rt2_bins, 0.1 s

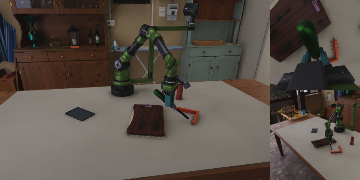R 414 218 94, -13 6 -99, -75 65 14, 32. Camera 1257 -93 507, -92 14 -36, 15 99 0

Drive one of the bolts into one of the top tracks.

0 132 131 132 117 132 131 194
